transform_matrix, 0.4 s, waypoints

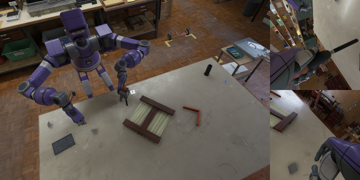R 556 -209 172, 0 -1 -100, 94 33 -1, 4, tips 17 33 107, 18 61 108, 6 43 74, -10 40 66. L 631 131 311, 87 36 -34, -34 93 12, 0, tips 65 -96 78, 22 -34 78, 6 -29 71, -11 -29 67. Base. Camera 1165 -69 1119, -56 24 -79, 46 89 -5
right matrix: -0.334 0.942 -0.004 0.556 0.942 0.334 -0.006 -0.209 -0.004 -0.006 -1.000 0.172; gripper: 0.004; thumb: 0.017 0.033 0.107; index: 0.018 0.061 0.108; middle: 0.006 0.043 0.074; ring: -0.010 0.040 0.066
left matrix: -0.363 -0.340 0.868 0.631 -0.012 0.933 0.360 0.131 -0.932 0.121 -0.342 0.311; gripper: 0.000; thumb: 0.065 -0.096 0.078; index: 0.022 -0.034 0.078; middle: 0.006 -0.029 0.071; ring: -0.011 -0.029 0.067
base: 0.000 0.000 0.000

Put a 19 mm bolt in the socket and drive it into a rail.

right matrix: -0.335 0.942 -0.004 0.556 0.942 0.335 -0.007 -0.209 -0.005 -0.006 -1.000 0.172; middle: 0.006 0.043 0.073
left matrix: -0.366 -0.339 0.867 0.630 -0.014 0.933 0.359 0.131 -0.930 0.119 -0.347 0.311; thumb: 0.065 -0.096 0.079; index: 0.022 -0.033 0.072; middle: 0.005 -0.031 0.064; ring: -0.011 -0.031 0.062
base: -0.010 -0.060 -0.046
